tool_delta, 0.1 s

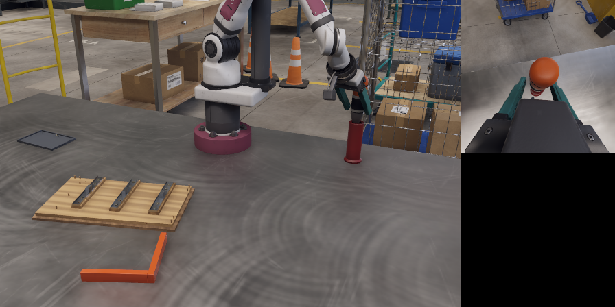R 329 406 1187, 42 79 44, 73 -1 -68, 50. Camera 1318, 0 41 91, 100 1 0

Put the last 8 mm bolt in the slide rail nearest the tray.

R499501483500500500500
